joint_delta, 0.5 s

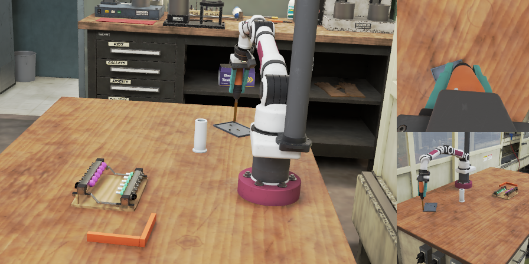R joints 83 64 38 -17 73 -31, 87 -623 132, 8 -26 -96, -96 -27 -1, 32. Camera 150 1472 652, 3 -95 -31, -100 -5 5

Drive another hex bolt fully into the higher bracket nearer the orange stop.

R515468558606488631468
